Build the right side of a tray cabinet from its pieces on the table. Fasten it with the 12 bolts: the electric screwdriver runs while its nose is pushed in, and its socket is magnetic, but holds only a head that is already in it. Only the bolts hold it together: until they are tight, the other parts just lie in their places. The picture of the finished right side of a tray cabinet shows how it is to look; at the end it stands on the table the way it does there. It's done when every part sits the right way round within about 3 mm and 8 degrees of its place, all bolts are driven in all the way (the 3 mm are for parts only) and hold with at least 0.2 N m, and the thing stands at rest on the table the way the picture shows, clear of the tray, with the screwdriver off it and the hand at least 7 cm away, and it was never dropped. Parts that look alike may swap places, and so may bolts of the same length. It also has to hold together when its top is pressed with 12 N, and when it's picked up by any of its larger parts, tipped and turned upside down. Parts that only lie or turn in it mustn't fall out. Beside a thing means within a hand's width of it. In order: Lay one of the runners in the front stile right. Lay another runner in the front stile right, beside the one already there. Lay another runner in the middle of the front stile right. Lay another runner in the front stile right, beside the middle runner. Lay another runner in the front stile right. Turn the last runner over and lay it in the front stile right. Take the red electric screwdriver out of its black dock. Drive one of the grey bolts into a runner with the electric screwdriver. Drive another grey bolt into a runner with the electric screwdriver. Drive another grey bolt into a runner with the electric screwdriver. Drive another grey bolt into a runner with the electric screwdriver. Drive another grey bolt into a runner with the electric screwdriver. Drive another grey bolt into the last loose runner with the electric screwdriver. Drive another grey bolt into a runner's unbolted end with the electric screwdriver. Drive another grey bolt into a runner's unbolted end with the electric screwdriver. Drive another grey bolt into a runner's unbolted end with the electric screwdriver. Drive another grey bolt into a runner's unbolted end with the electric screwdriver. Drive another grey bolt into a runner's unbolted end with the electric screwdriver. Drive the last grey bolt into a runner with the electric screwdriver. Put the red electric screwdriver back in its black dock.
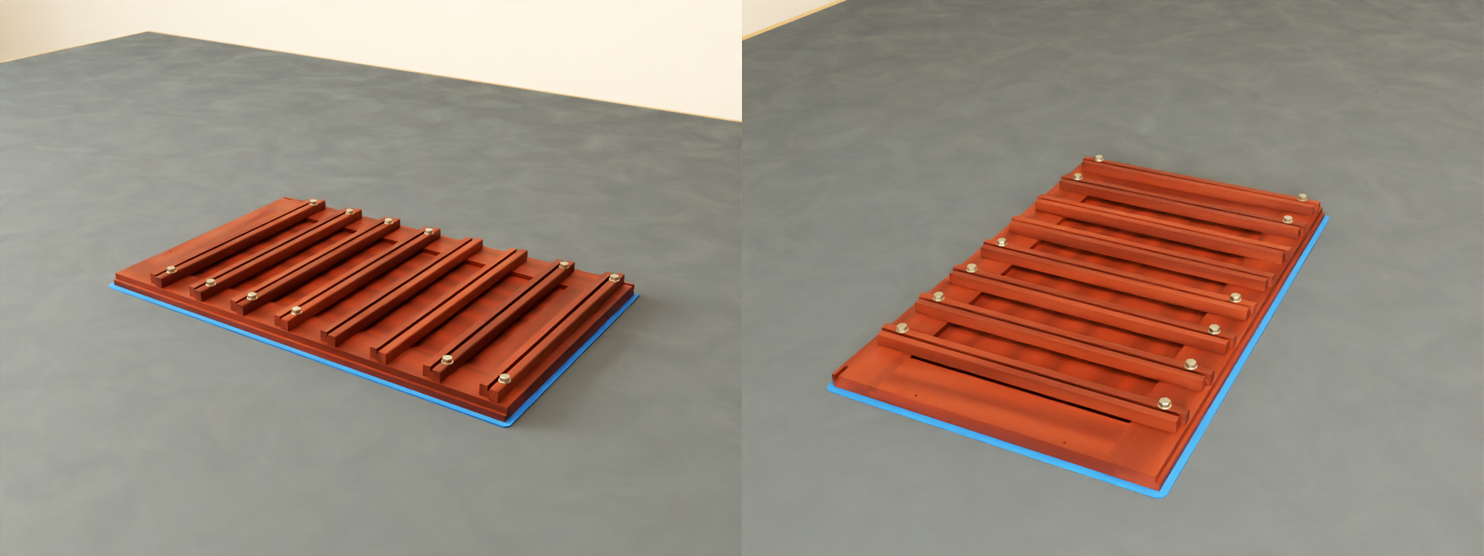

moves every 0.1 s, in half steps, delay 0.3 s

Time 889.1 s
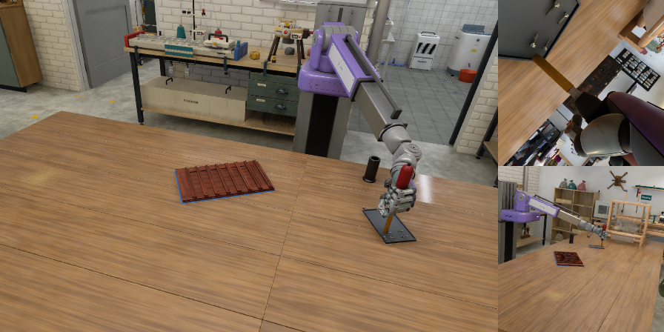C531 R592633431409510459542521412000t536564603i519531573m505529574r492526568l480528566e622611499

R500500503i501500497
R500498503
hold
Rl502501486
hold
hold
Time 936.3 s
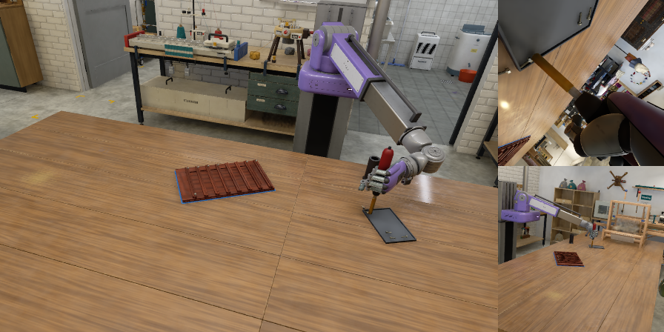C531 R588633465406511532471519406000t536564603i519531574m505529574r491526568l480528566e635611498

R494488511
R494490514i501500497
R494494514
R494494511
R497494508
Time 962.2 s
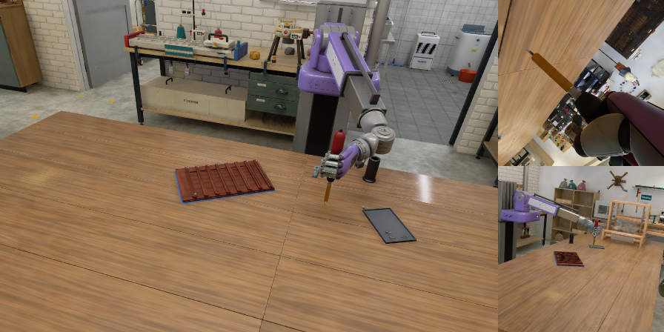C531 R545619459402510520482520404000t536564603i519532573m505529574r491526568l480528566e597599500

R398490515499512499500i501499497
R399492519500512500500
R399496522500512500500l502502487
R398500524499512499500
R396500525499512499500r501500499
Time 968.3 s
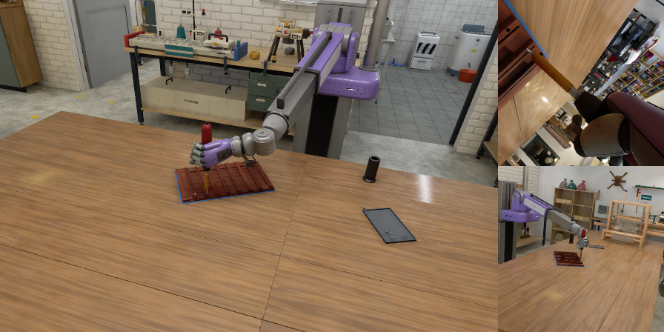C531 R461628484415509552450519415000t536564603i519531574m505529574r492526568l480528566e528607503

hold
hold
R499498501
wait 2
R501498501i501500496l502501486
R501500501
Rr500500498
R500498503
R500498503497500500500
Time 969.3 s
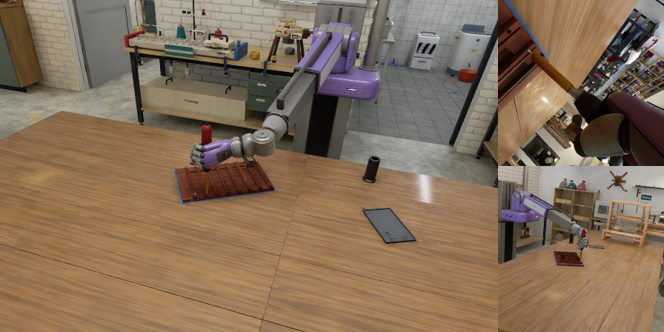C531 R461628484415509552450519415000t536564603i519531573m505529574r492526568l480528566e528608503

hold
hold
R501498501i500499497
R501500501
hold
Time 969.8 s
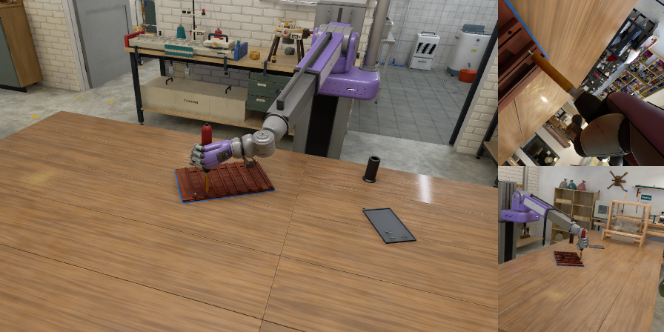C531 R461629484415509552450518415000t536564603i519532573m505529574r492526568l480528566e528608503

Rl502501485
hold
R500498503i501499497
R500500503
hold
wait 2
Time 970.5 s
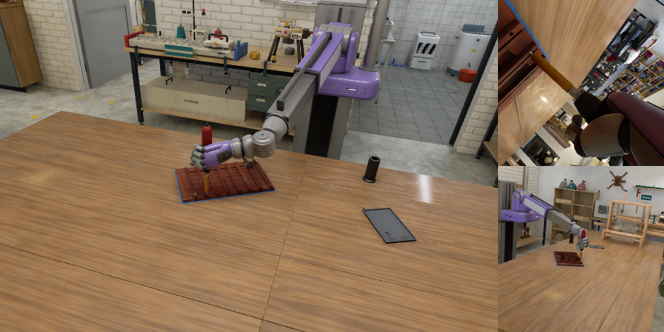C531 R461629484415509552450518415000t536564603i519532573m505529574r492526568l480528566e528609503

R500498500r499500498
R500500500
hold
R500498503
R500498503500500500500t498502499l502501486
hold
Rt499502499
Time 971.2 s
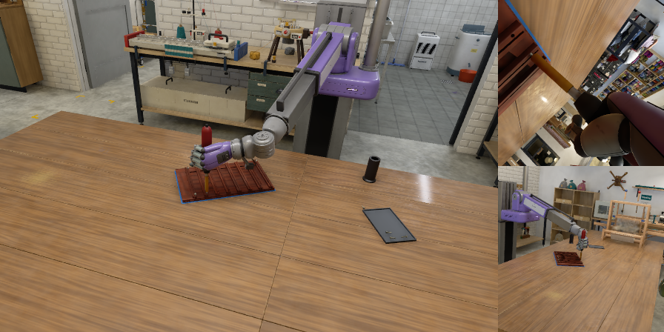C531 R461630484415510552450518415000t536564603i519532574m505529574r491526568l480528566e528609503

Ri502499497r500500499
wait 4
Rr501500498
Ri501499496
R500500503
R499502501
R499504501i500499496
hold
Rr499500499
R500502503
R500504503
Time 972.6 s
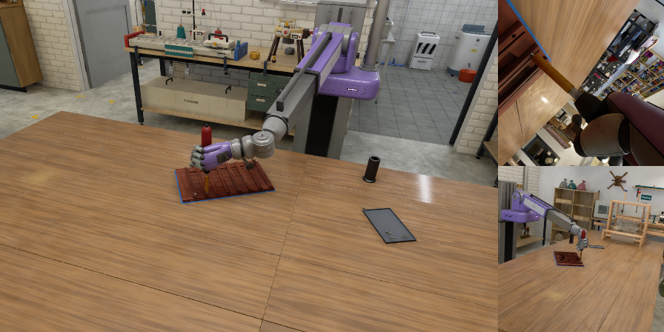C531 R461630484415510552450518415000t536564603i519531573m505529574r492526568l480528566e527609503

hold
hold
hold
R500504500i501499497l502501486
hold
hold
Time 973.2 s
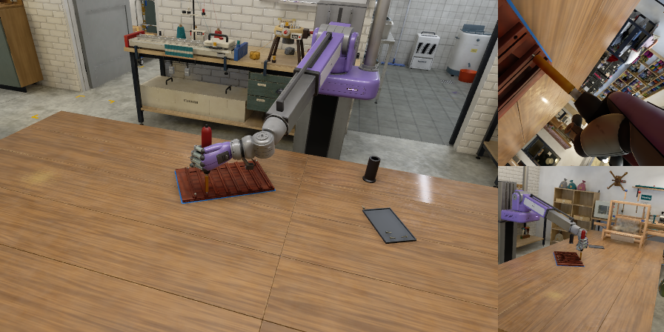C531 R461631484415510552450518415000t536564603i519531573m505529574r491526568l480528566e527609503

hold
R499504501r501499498
hold
hold
hold
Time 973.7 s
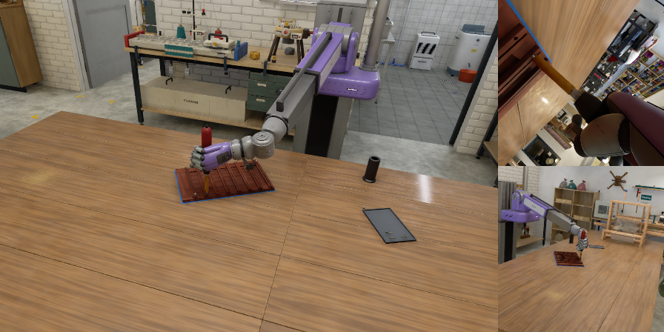C531 R461631484415510552450518415000t536564603i519531574m505529574r491526568l480528566e527610503

R499504501
Rr500500498
hold
hold
hold
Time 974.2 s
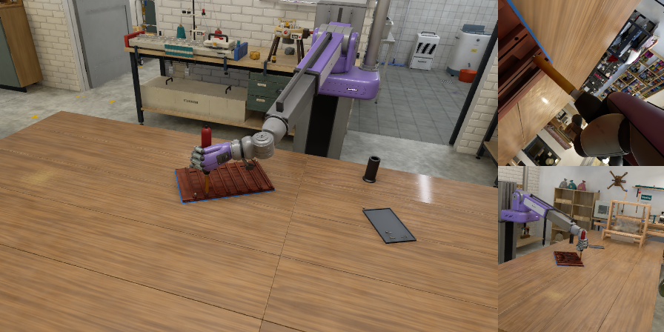C531 R461631484415510552450518415000t536564603i519531574m505529574r492526568l480528566e527610503

Rr500501499
hold
hold
hold
hold
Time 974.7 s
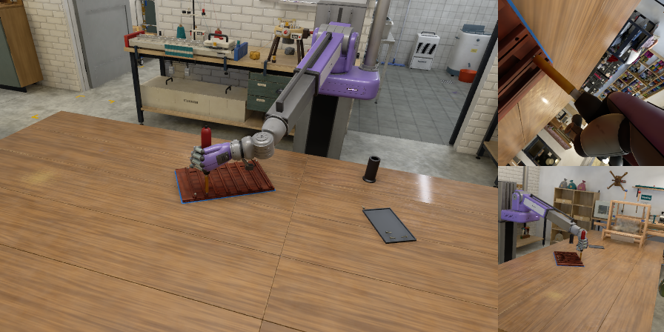C531 R461631484415510552450518415000t536564603i519531574m505529574r492526568l480528566e527610503

hold
R500504503
Rr499500498
hold
hold
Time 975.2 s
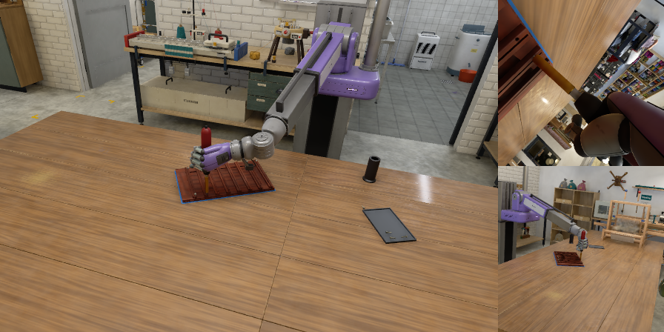C531 R461631484415510552450518415000t536564603i519531574m505529574r492526568l480528566e527610503

R500504500
hold
hold
Rr501499498
hold
